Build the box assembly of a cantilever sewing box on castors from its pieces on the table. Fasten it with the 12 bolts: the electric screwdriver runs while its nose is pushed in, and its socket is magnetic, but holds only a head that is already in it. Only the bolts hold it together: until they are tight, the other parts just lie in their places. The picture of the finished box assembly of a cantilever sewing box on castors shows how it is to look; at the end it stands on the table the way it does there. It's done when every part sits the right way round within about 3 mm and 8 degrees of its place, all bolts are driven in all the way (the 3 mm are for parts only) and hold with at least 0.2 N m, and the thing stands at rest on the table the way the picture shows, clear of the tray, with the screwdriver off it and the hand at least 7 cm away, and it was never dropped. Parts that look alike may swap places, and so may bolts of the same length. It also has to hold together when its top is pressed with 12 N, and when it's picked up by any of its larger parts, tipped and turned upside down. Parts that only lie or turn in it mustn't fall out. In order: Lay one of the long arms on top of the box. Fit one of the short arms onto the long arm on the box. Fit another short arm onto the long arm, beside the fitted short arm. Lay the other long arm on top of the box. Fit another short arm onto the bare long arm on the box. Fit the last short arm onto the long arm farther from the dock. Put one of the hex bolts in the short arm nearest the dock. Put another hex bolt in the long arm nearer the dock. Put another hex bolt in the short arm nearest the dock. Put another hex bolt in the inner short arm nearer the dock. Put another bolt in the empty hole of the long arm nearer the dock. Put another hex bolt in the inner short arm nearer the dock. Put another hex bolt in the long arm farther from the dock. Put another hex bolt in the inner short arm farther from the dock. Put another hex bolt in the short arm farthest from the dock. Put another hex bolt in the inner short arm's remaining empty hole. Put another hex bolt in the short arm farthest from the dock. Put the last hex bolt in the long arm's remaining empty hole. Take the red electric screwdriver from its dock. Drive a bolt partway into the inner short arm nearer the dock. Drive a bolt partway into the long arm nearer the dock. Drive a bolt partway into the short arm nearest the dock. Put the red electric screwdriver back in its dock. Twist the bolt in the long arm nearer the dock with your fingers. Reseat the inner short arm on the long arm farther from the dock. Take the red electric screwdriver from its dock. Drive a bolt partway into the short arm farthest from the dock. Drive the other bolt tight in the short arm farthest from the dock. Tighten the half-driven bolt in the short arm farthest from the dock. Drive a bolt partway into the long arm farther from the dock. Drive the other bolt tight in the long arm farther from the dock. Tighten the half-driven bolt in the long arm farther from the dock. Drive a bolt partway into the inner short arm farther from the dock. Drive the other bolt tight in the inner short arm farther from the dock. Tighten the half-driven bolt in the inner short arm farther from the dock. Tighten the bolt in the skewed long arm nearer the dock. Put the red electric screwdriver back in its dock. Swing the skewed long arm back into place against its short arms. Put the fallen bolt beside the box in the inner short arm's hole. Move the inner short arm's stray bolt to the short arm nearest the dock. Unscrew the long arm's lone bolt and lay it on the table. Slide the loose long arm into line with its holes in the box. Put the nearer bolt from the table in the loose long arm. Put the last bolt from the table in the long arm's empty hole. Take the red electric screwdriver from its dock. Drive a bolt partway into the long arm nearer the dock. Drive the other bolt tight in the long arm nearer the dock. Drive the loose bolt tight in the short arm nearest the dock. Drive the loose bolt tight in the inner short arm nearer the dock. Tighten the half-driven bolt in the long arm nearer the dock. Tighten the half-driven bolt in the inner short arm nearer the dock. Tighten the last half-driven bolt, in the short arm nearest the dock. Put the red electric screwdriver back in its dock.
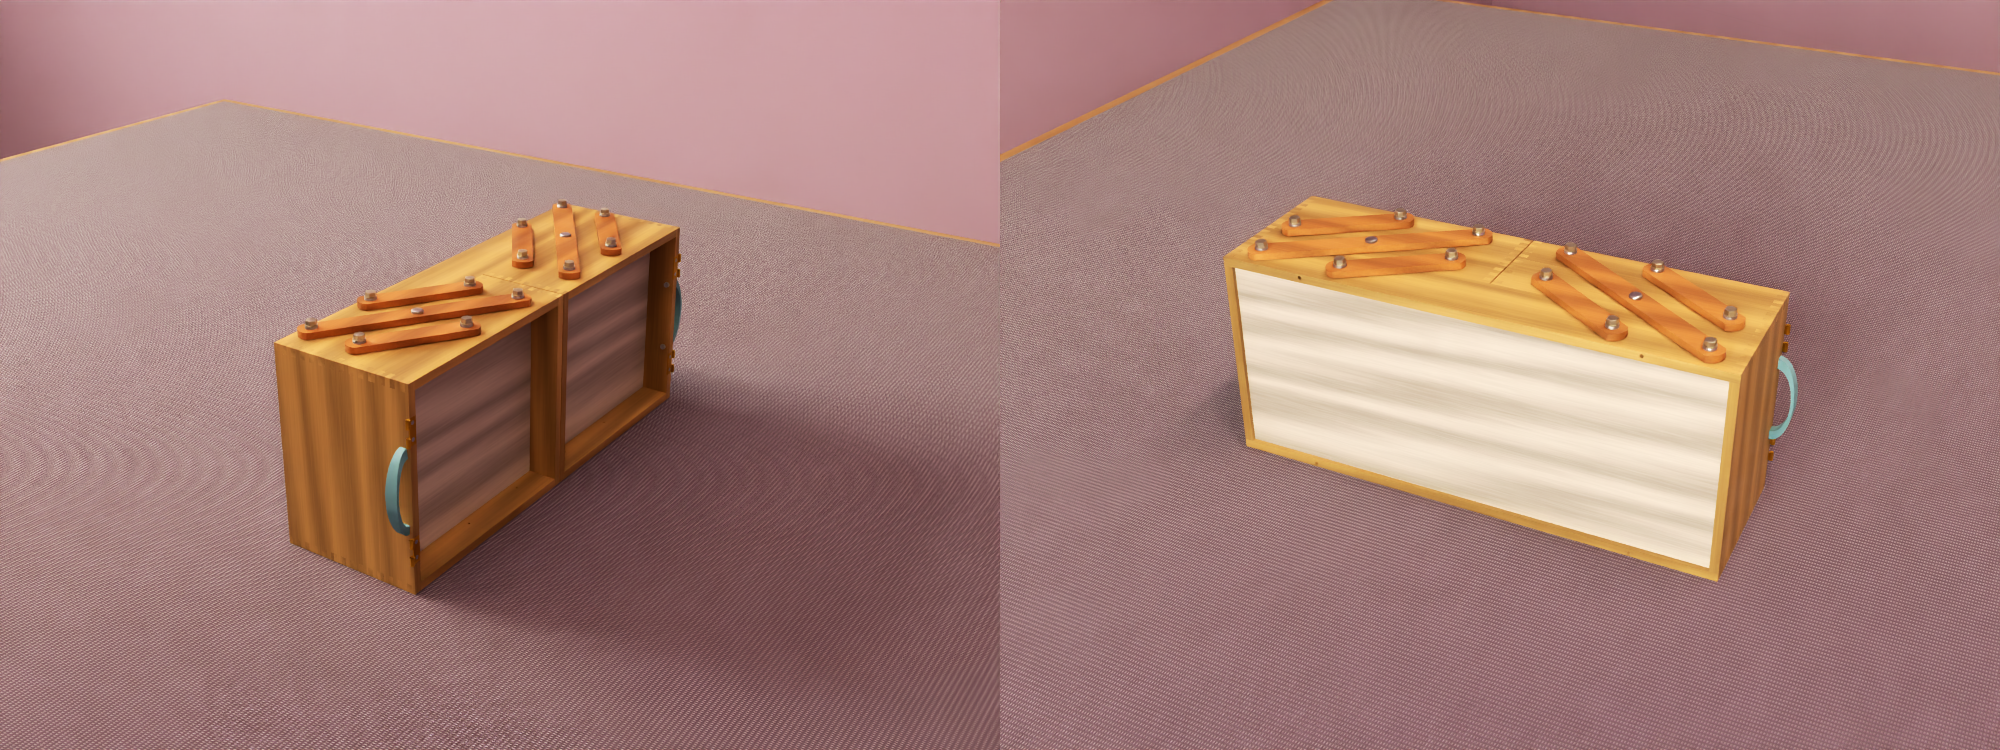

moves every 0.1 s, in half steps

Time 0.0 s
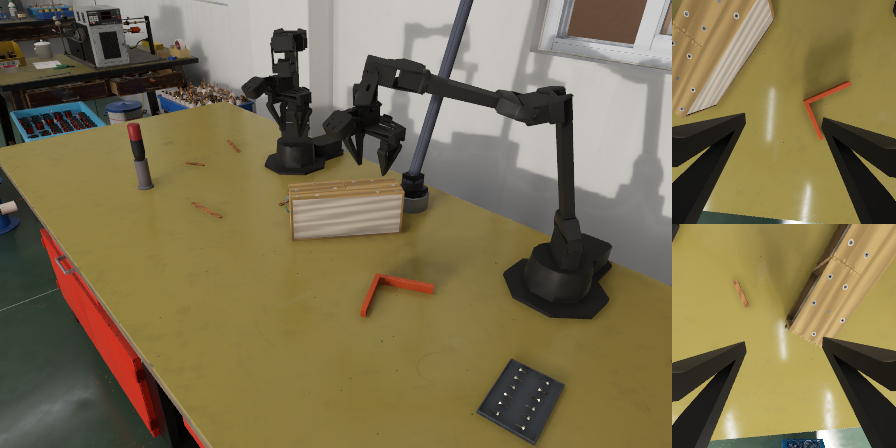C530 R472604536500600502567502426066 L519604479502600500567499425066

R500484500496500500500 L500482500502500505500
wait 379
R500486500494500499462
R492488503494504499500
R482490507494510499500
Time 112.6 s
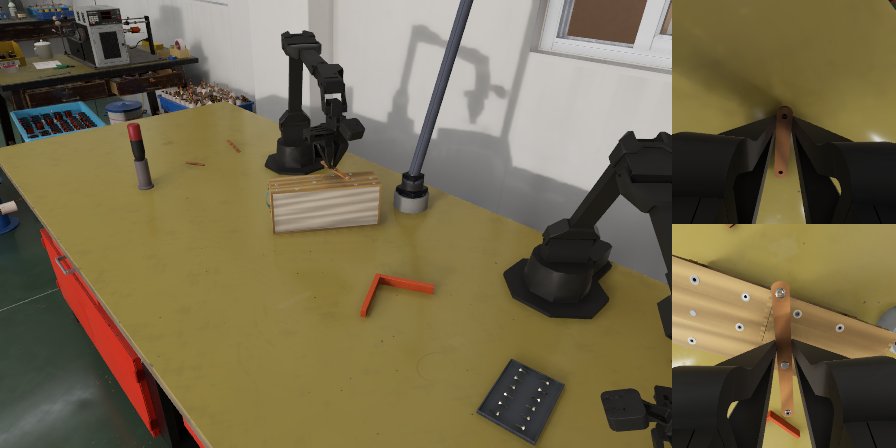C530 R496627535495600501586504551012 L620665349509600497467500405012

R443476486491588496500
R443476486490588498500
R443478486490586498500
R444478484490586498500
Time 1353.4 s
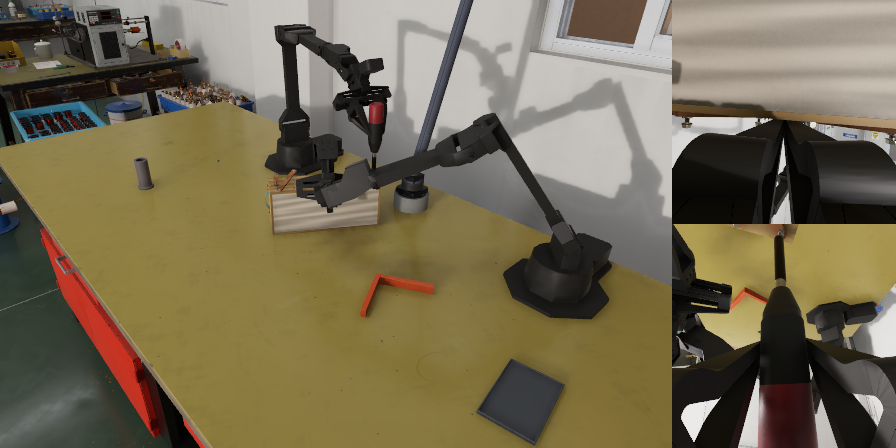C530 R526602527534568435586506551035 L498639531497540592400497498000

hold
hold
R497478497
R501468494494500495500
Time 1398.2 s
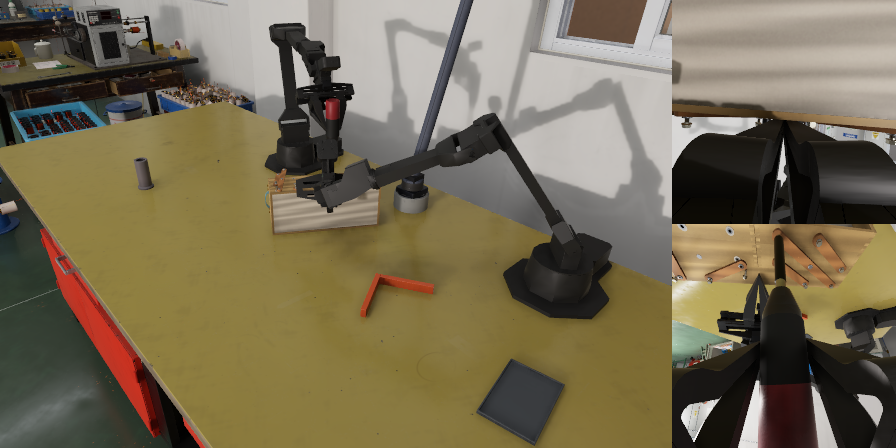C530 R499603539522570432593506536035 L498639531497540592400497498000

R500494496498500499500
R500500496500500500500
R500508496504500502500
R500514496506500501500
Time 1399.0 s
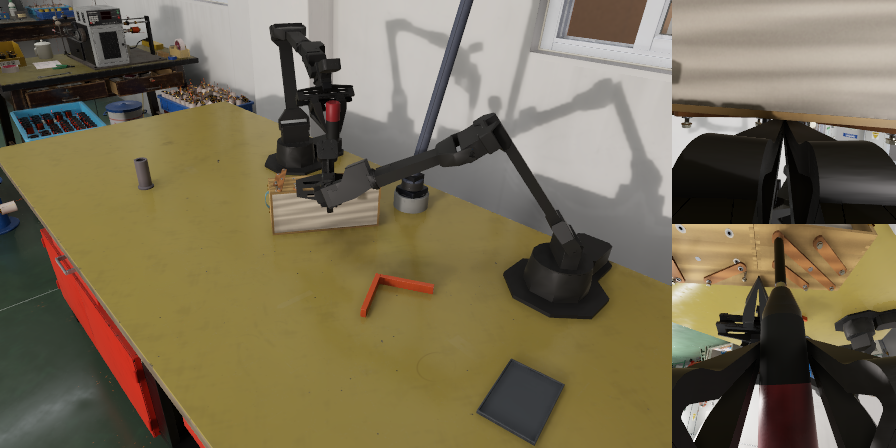C530 R499604538522571433593506536035 L498639531497540592400497498000

R499512502504500502500
hold
hold
hold
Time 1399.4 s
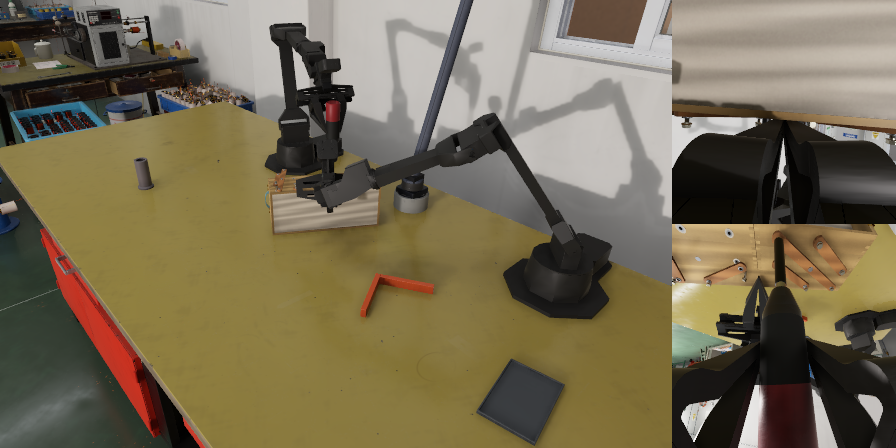C530 R499604538522571433593506536035 L498639531497540592400497498000

hold
hold
R499512502
hold
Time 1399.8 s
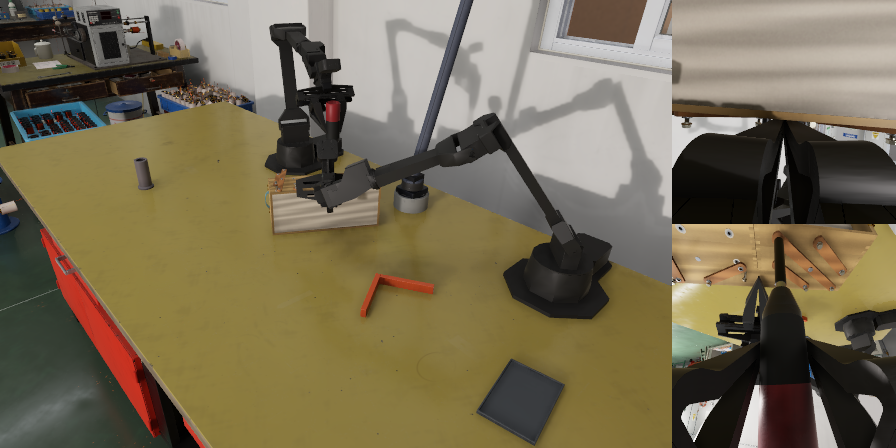C530 R499604538522571433593506536035 L498639531497540592400497498000

hold
R499512502
hold
R499514502
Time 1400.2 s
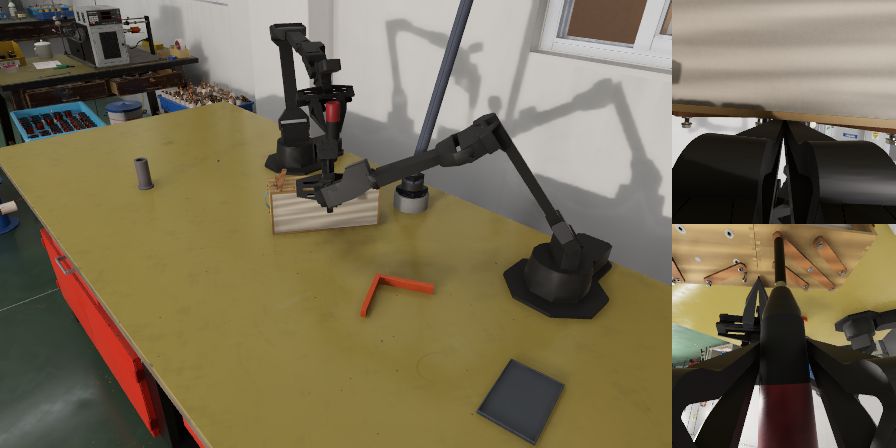C530 R499605538522571433593506536035 L498639531497540592400497498000

hold
hold
hold
hold
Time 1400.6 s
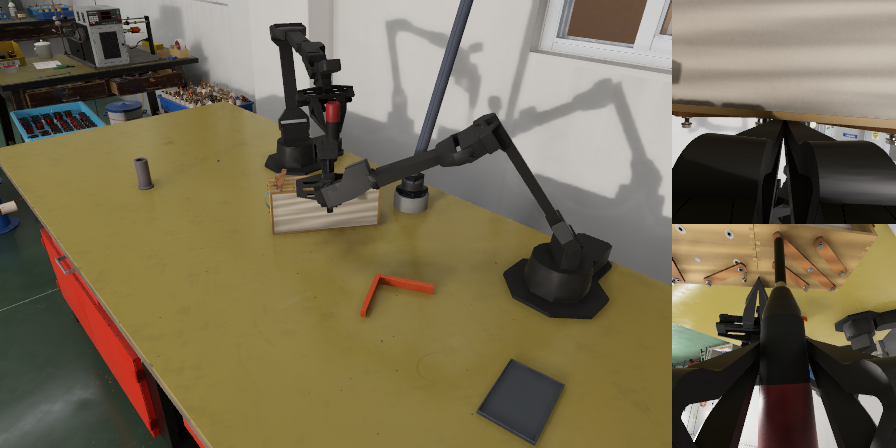C530 R499605538522571433593506536035 L498639531497540592400497498000

hold
hold
hold
hold
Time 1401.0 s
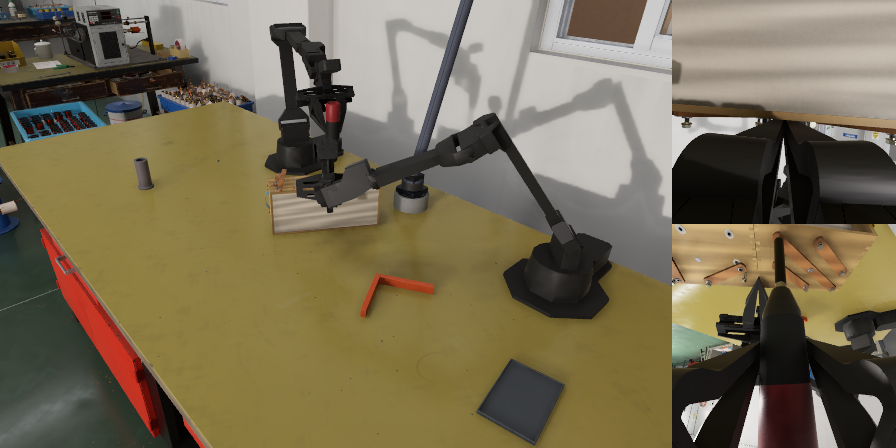C530 R499605538522571433593506536035 L498639531497540592400497498000

hold
hold
hold
hold
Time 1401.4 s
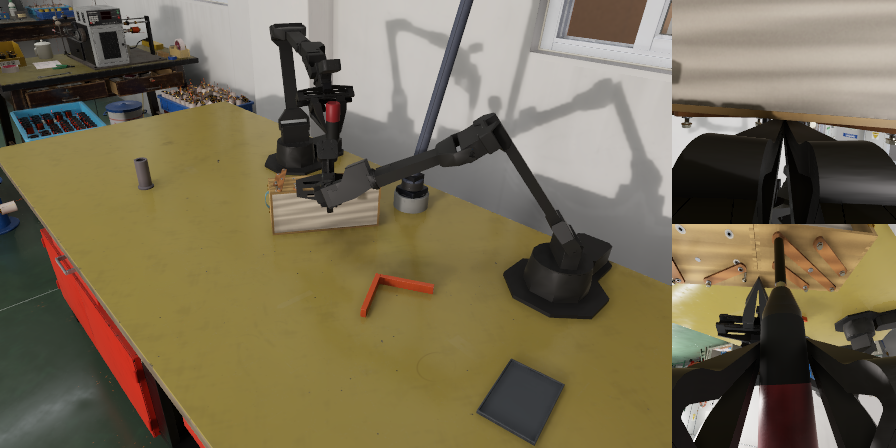C530 R499605538522571433593506536035 L498639531497540592400497498000

hold
hold
R498498499500500500500
R498472495493500497500
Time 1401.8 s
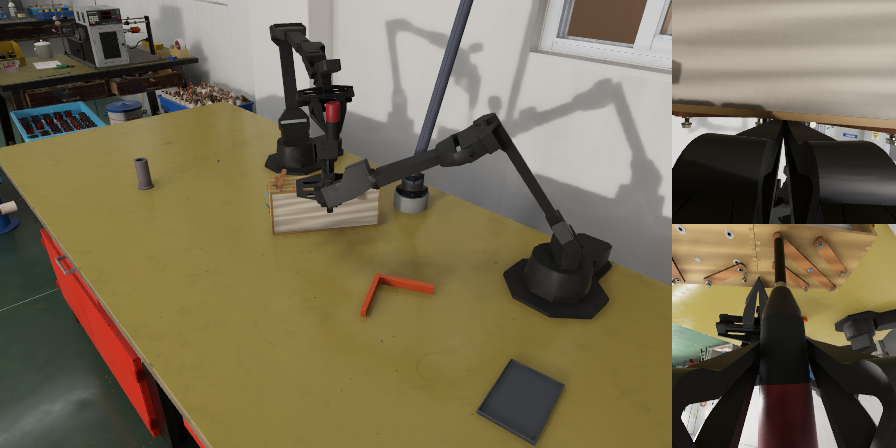C530 R499605538522571433593506536035 L498639531497540592400497498000

R500450491486500496500
R500442491
R500440491486500496500
R500436491
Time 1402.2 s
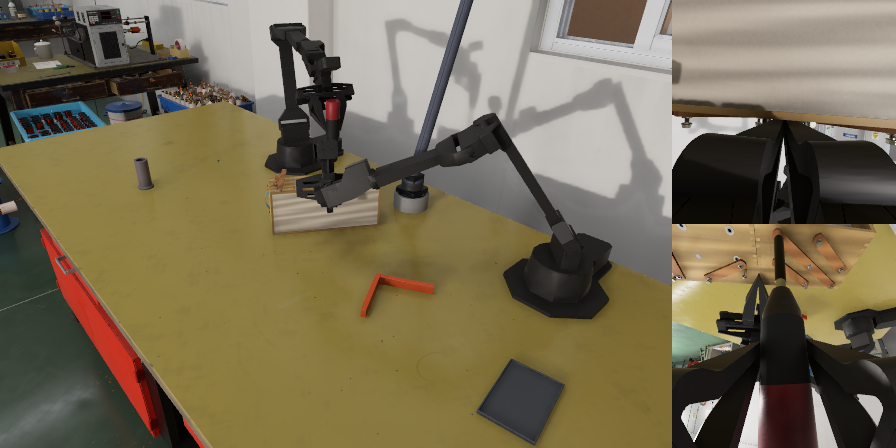C530 R499603538522570432593506536035 L498639531497540592400497498000

R499438493
R499440497490502498500
R499442497
R499444497
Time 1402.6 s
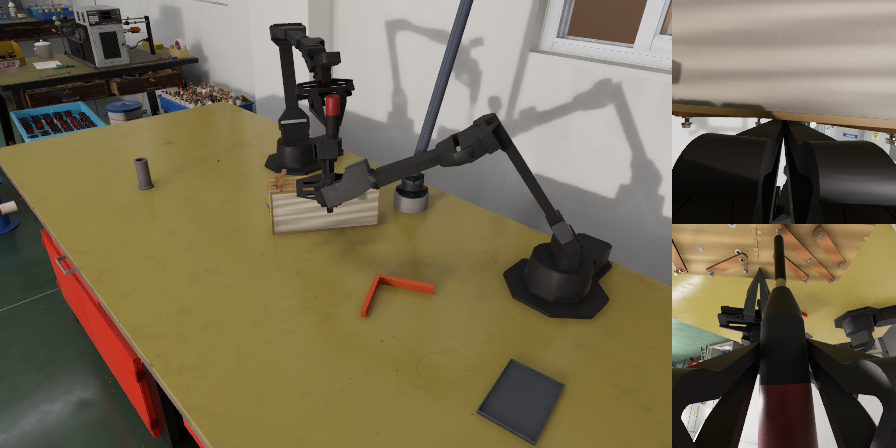C530 R499600538521570432593506536035 L498639531497540592400497498000

R503448499
hold
hold
hold
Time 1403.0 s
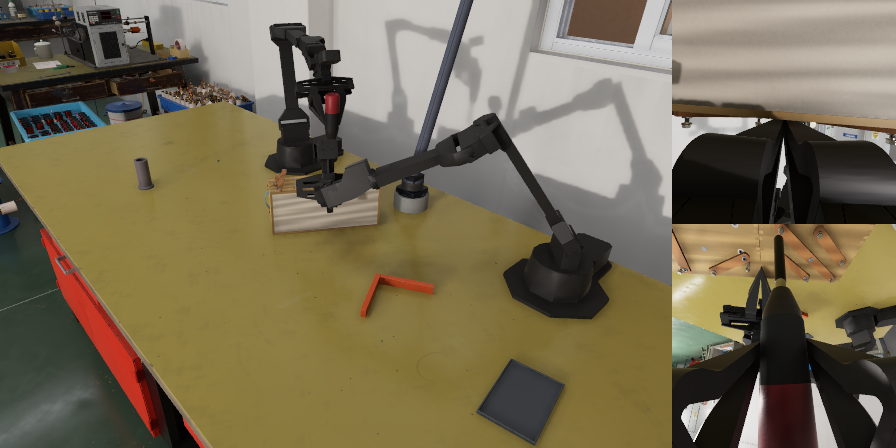C530 R499599538521571432593506535035 L498639531497540592400497498000

hold
hold
R505454498
hold
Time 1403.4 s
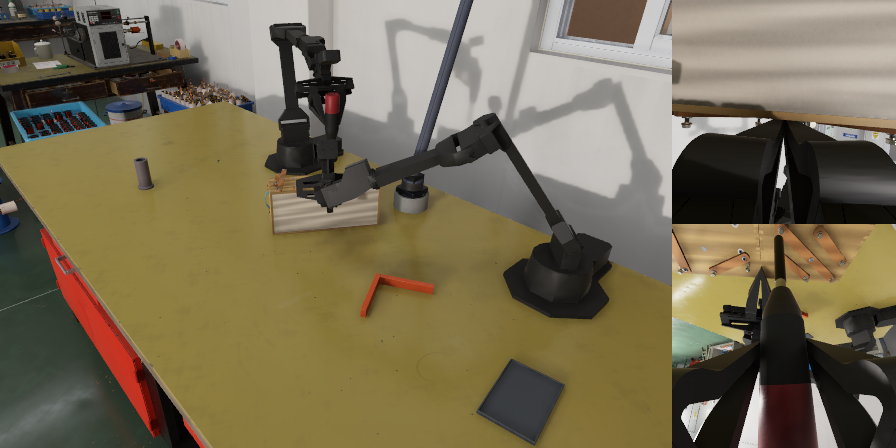C530 R499599538521571432593507535035 L498639531497540592400497498000

hold
R505454498
hold
hold
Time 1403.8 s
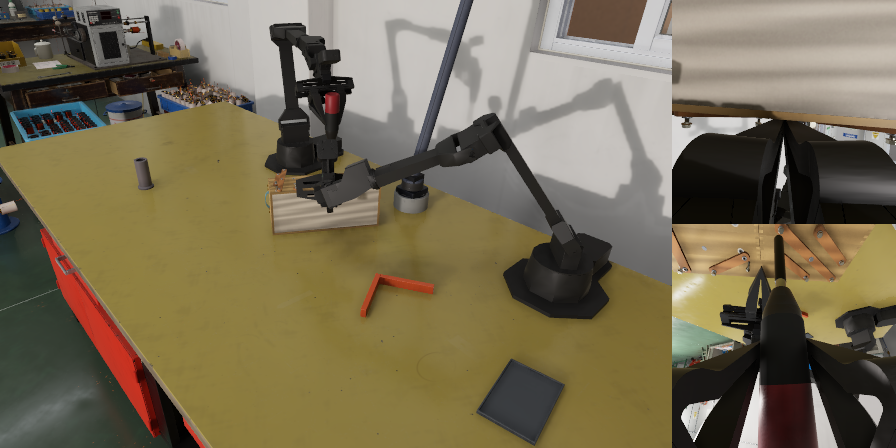C530 R499599538521571432593507535035 L498639531497540592400497498000

hold
hold
hold
hold
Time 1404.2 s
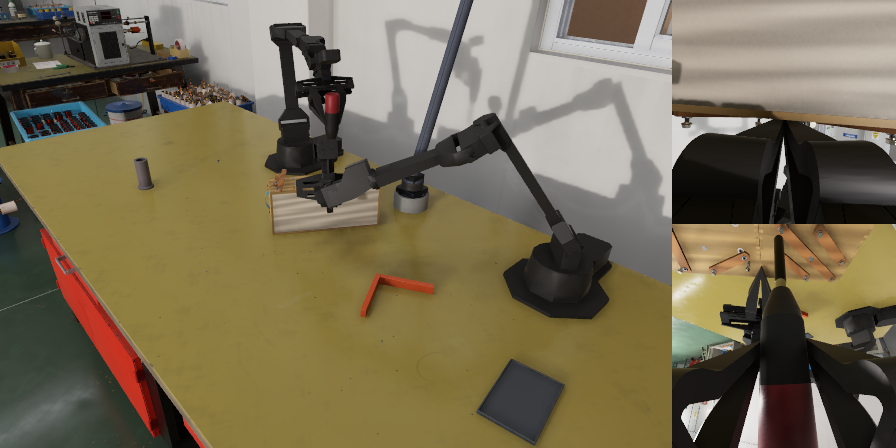C530 R499599538521571432593507535035 L498639531497540592400497498000

hold
hold
hold
hold
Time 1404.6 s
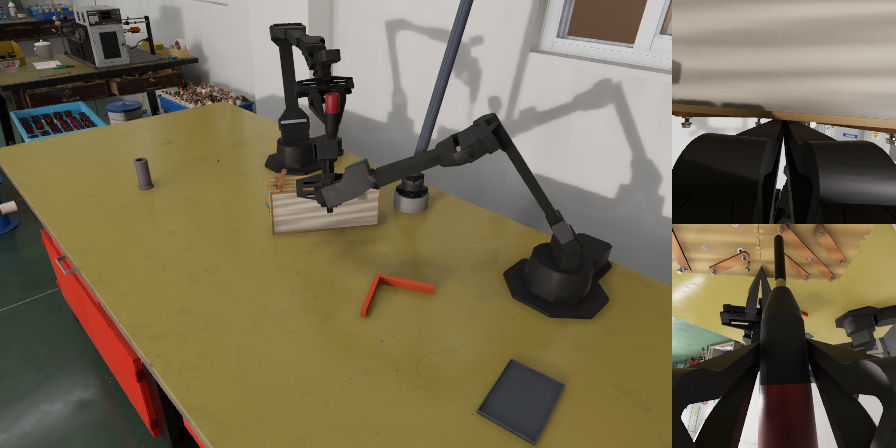C530 R499599538521571432593507535035 L498639531497540592400497498000

hold
hold
hold
hold
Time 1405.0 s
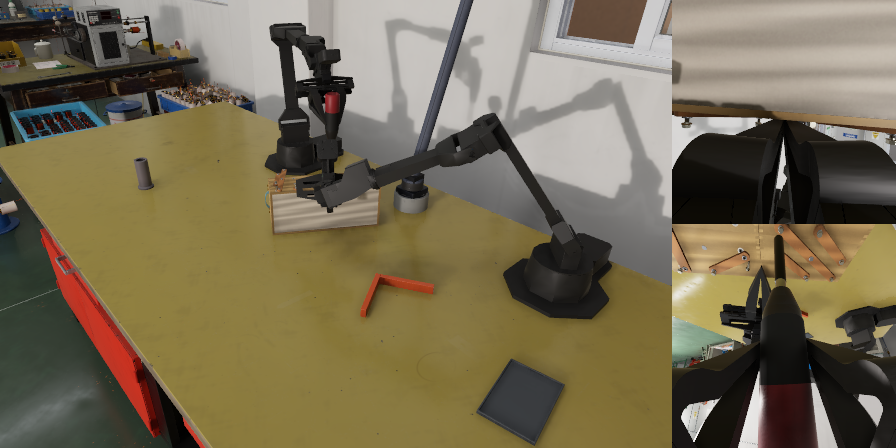C530 R499599538521570432593507535035 L498639531497540592400497498000

hold
hold
hold
hold
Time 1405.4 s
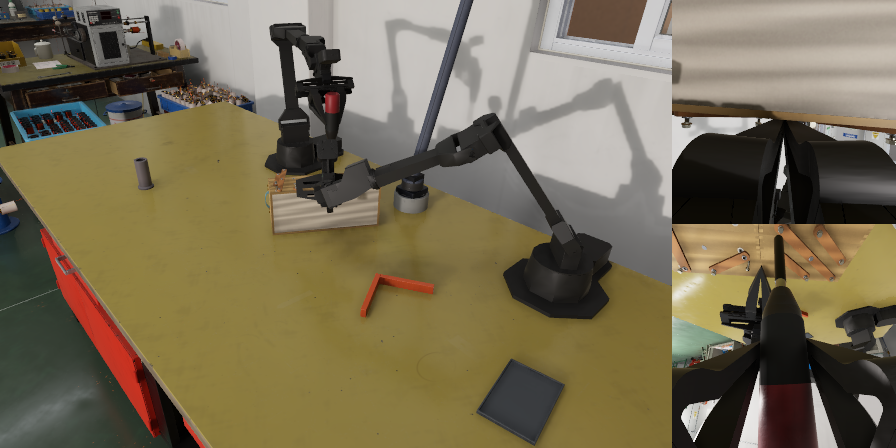C530 R499599538521570432593507535035 L498639531497540592400497498000

hold
hold
hold
hold
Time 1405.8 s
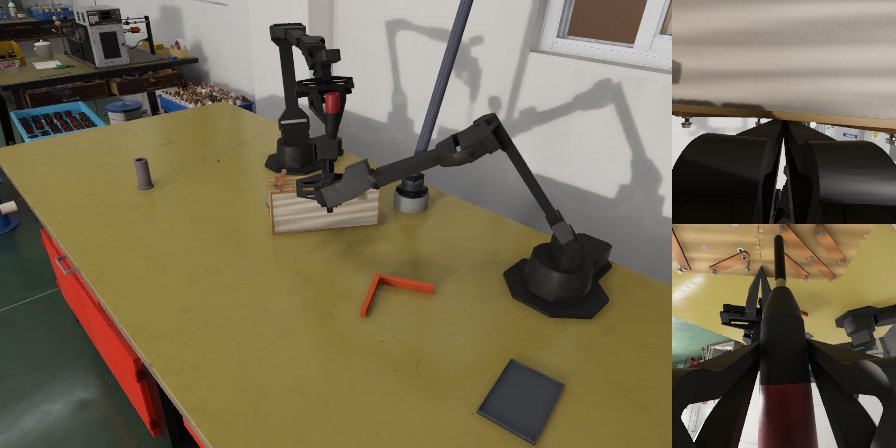C530 R499599538521570432593507535035 L498639531497540592400497498000

hold
hold
hold
hold
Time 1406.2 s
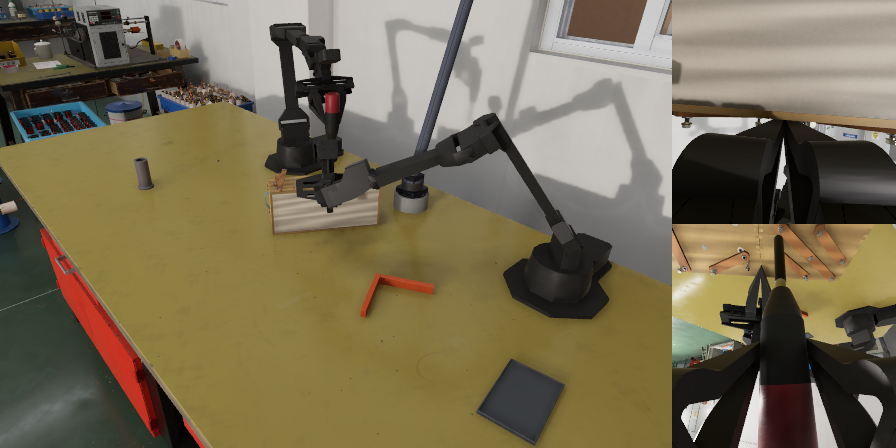C530 R499599538521570432593507535035 L498639531497540592400497498000

hold
hold
hold
hold
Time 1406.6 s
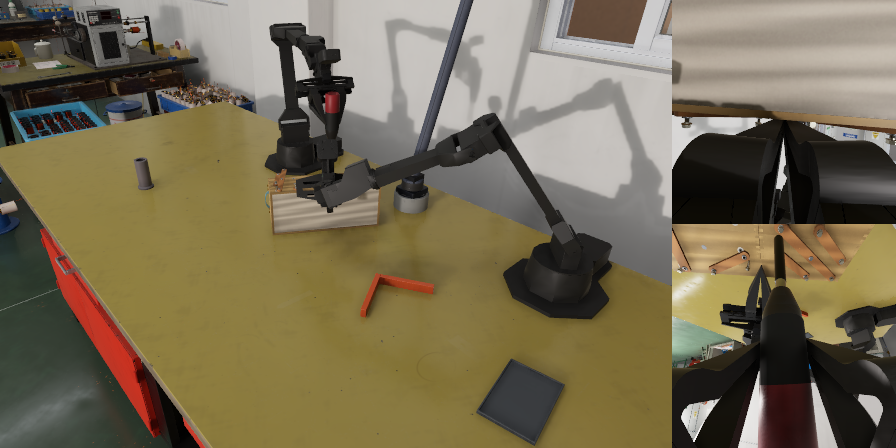C530 R499599538521570432593507535035 L498639531497540592400497498000

hold
hold
hold
hold
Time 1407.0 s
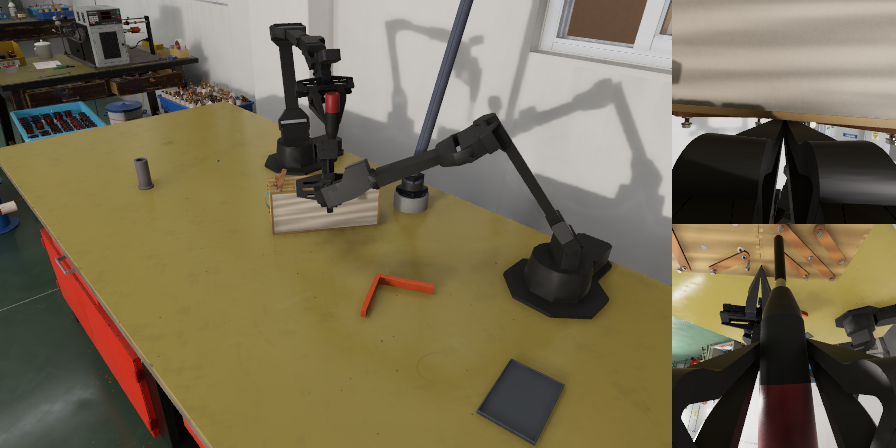C530 R499599538521570432593507535035 L498639531497540592400497498000

hold
hold
hold
hold
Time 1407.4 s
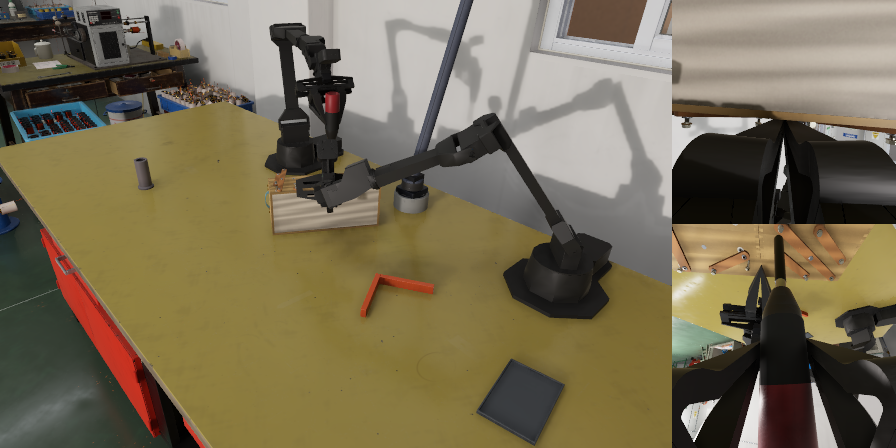C530 R499599538521570432593507535035 L498639531497540592400497498000

hold
hold
hold
hold
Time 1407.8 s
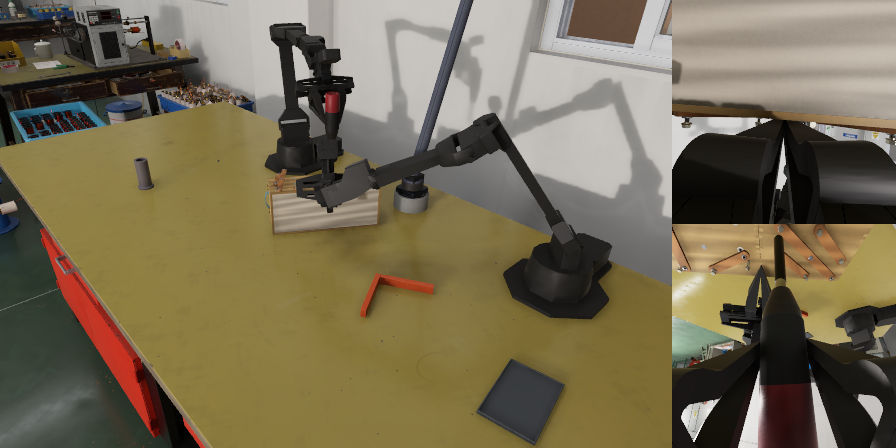C530 R499599538521570432593507535035 L498639531497540592400497498000

hold
hold
hold
hold
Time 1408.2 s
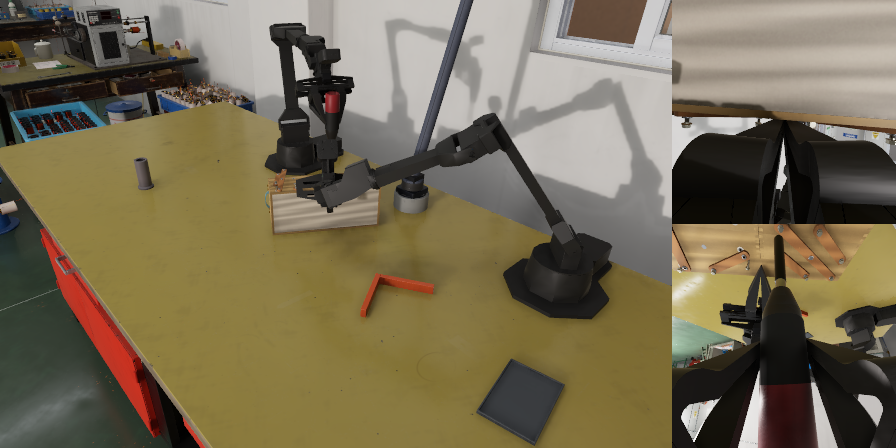C530 R499599538521570432593507535035 L498639531497540592400497498000

hold
R504458495
R501458487
R501458478489502495500
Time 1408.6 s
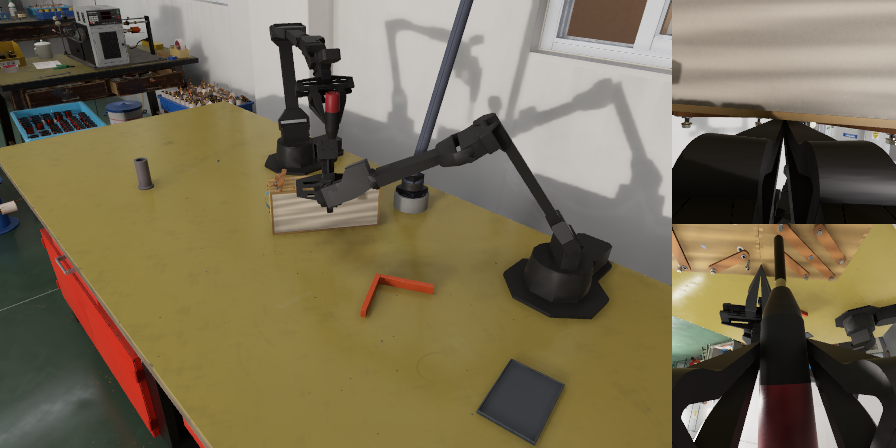C530 R499598538521570432593506535035 L498639531497540592400497498000

R505458465
R504464456491504496500
R505466454
R505472460490504493500
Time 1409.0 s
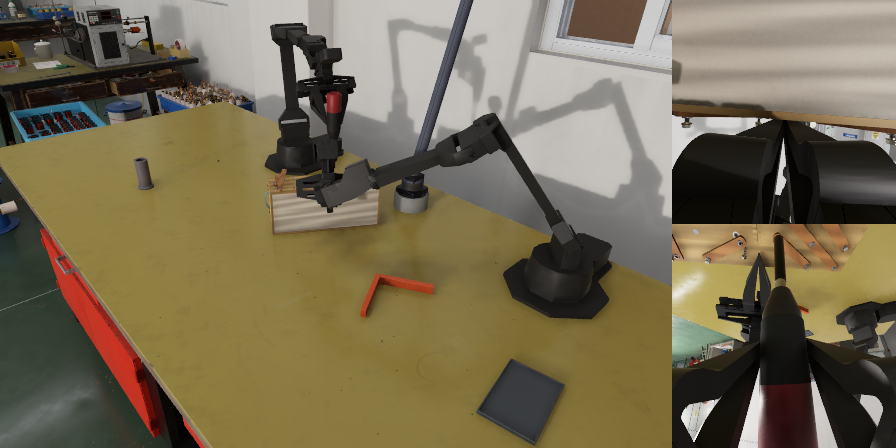C530 R500598534521570432593506535035 L498639531497540592400497498000

R502478470492502494500
R500482480
R499482488
R500480491492500499500
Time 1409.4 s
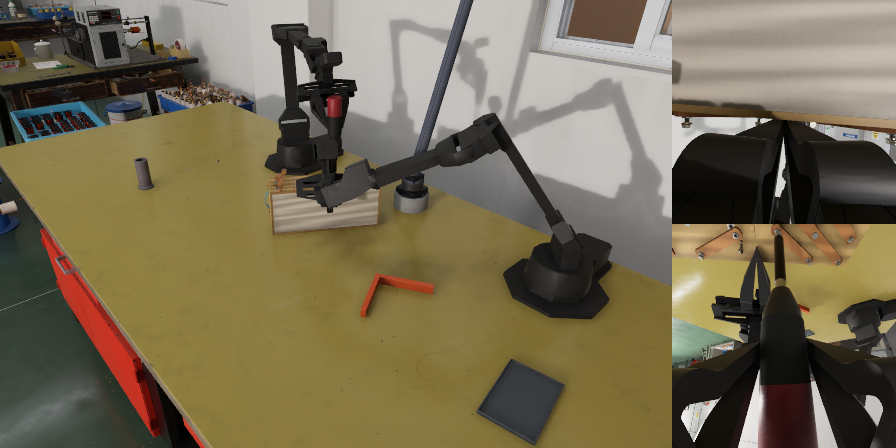C530 R501599531522570432594505534035 L498639531497540592400497498000

hold
hold
hold
R499480497
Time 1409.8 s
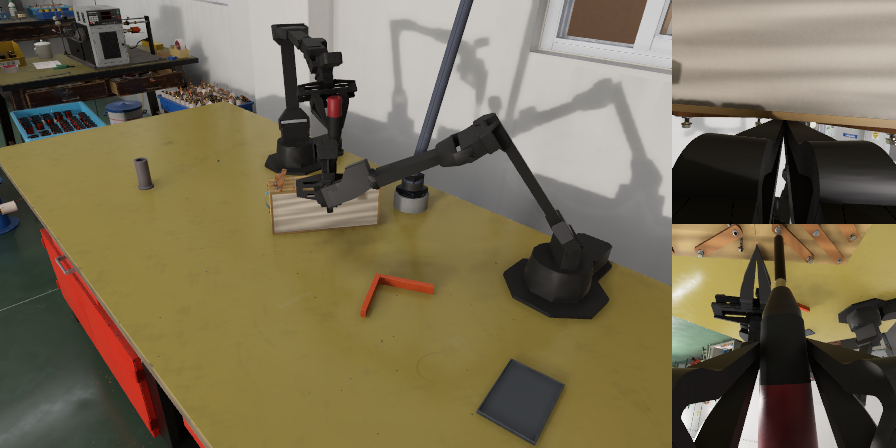C530 R501599531522570431594505534035 L498639531497540592400497498000

hold
hold
hold
hold
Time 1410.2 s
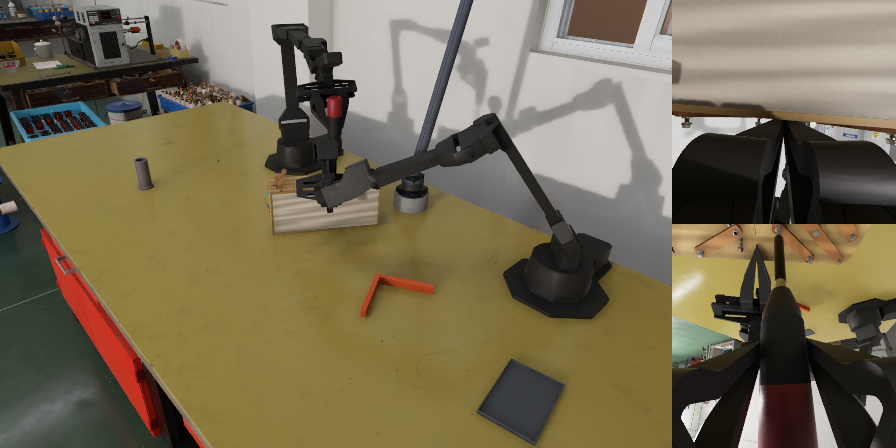C530 R501599531521570431594505534035 L498639531497540592400497498000

hold
hold
hold
hold
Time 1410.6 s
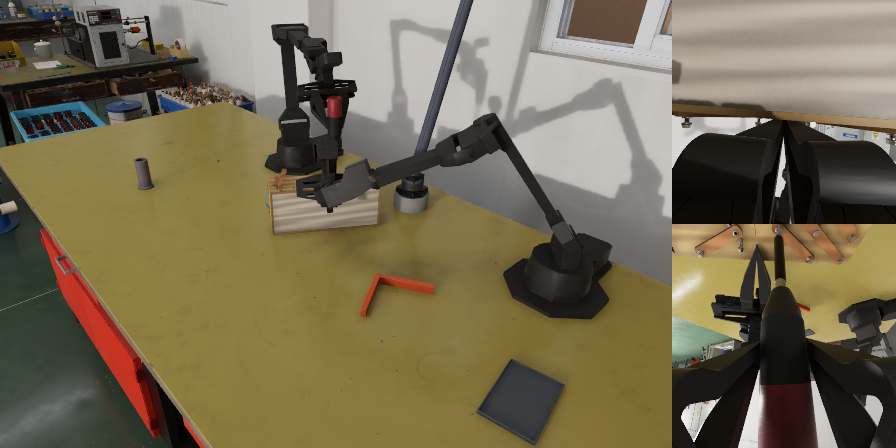C530 R501599531521570431594505534035 L498639531497540592400497498000

hold
hold
hold
hold
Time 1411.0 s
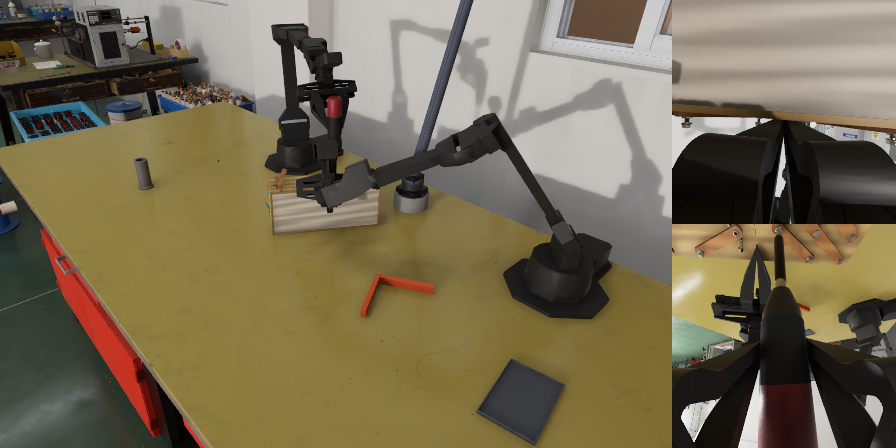C530 R501599531521570431594505534035 L498639531497540592400497498000

hold
hold
hold
hold
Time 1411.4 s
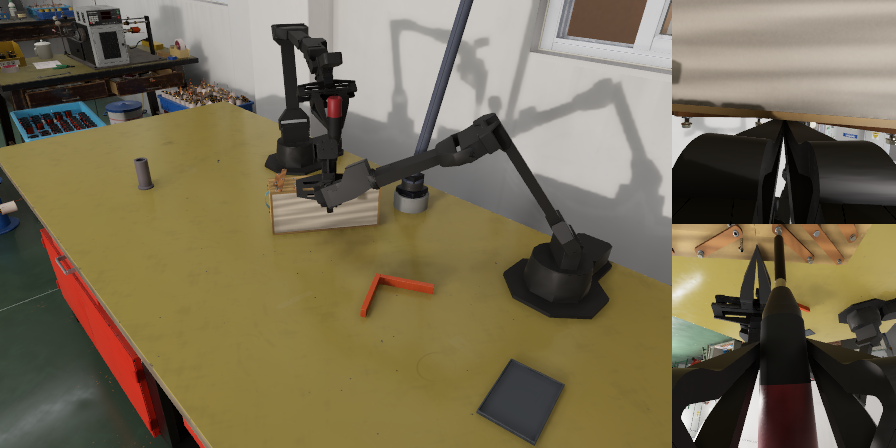C530 R501599531521570431594505534035 L498639531497540592400497498000

hold
hold
hold
hold
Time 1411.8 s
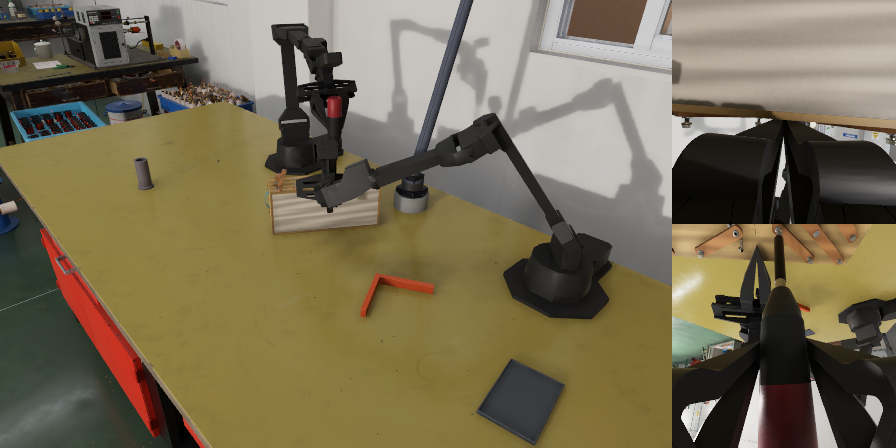C530 R501599531521570432594505534035 L498639531497540592400497498000

hold
hold
hold
hold
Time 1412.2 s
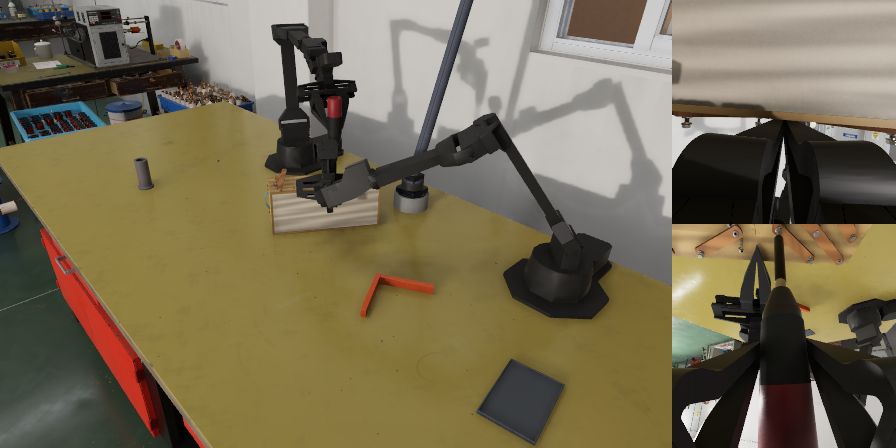C530 R501599531521570432594505534035 L498639531497540592400497498000

hold
hold
hold
hold
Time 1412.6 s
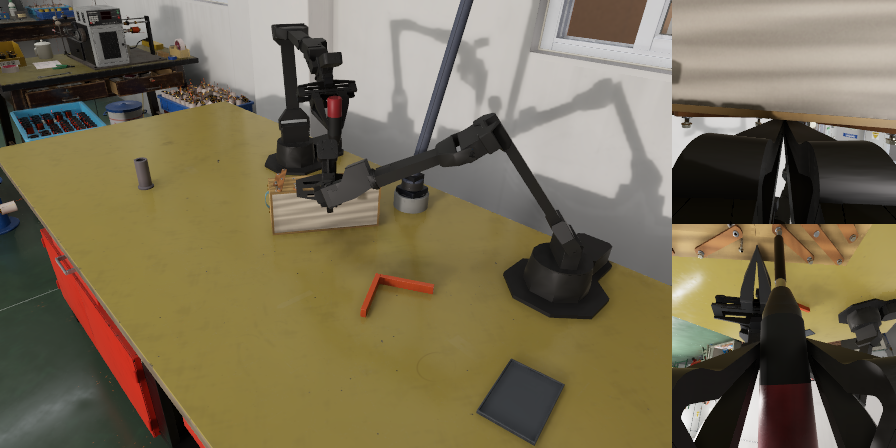C530 R501599531521570432594505534035 L498639531497540592400497498000

hold
hold
hold
hold
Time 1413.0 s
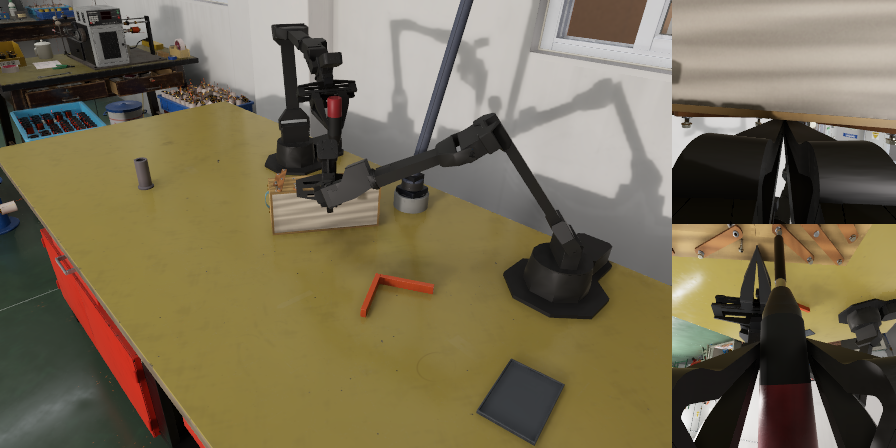C530 R501599531521570432594505534035 L498639531497540592400497498000

hold
hold
hold
hold
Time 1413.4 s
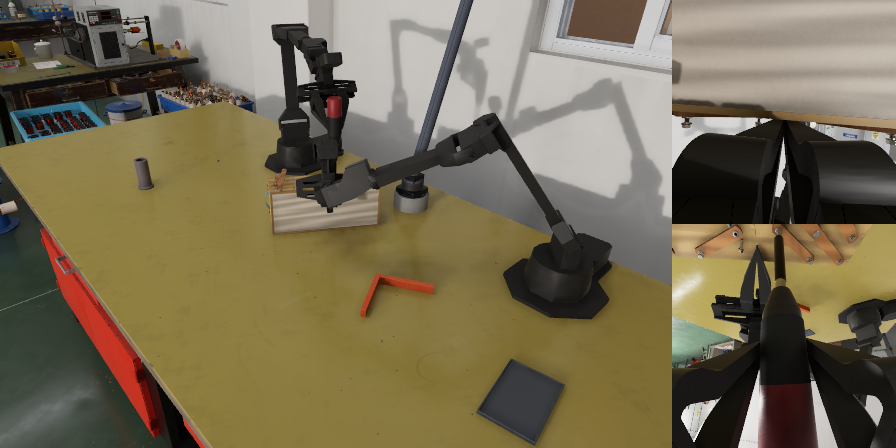C530 R501600531521570432594505534035 L498639531497540592400497498000

R504472502490500498500
R506470505
R508472506491498496500
R510472507
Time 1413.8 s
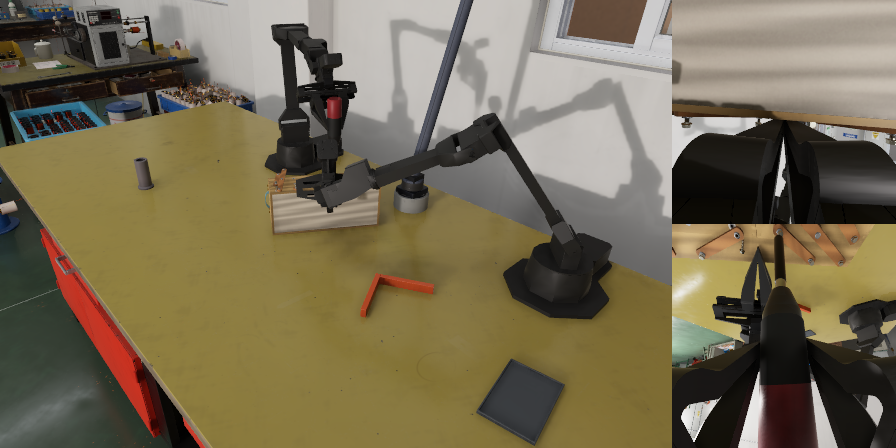C530 R501600531521570432594505534035 L498639531497540592400497498000

R507472503
R505472502
R504472502
R504474502
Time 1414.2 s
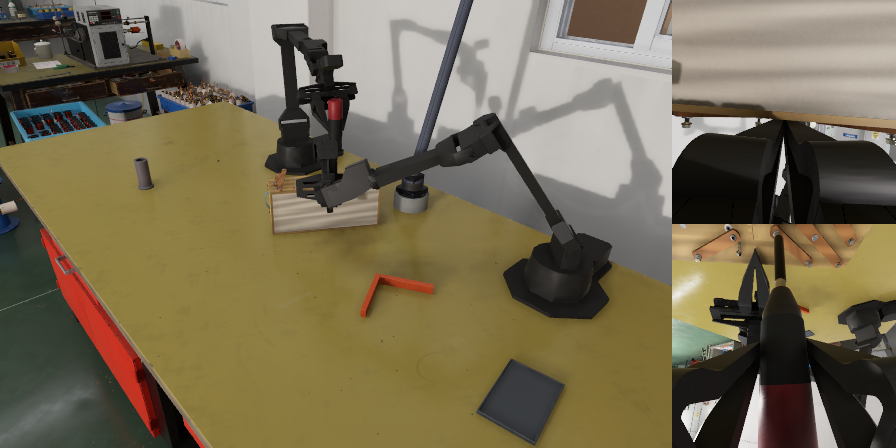C530 R501601531522570432594505535035 L498639531497540592400497498000

R504474502
hold
R504472502
R504472502
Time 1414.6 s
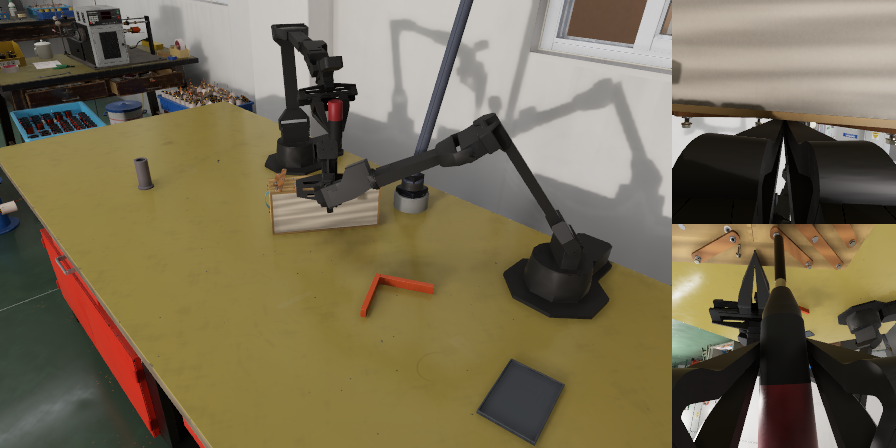C530 R501602531522570432594505535035 L498639531497540592400497498000

hold
hold
hold
hold
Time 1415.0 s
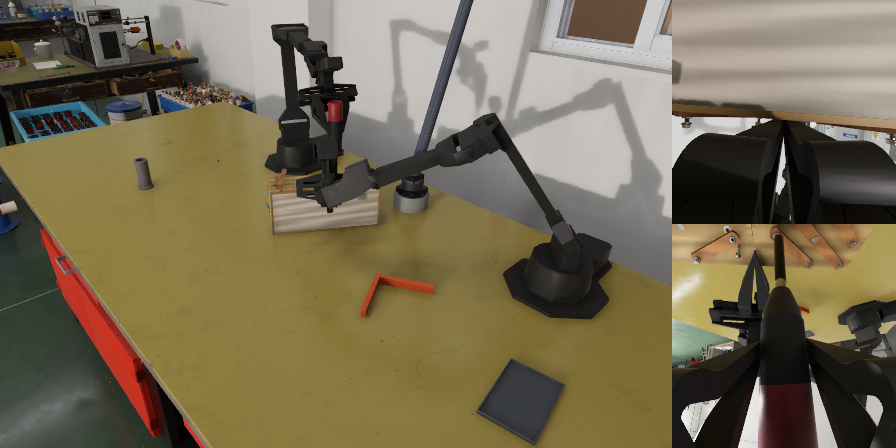C530 R501602531522570432594505535035 L498639531497540592400497498000

hold
hold
hold
hold
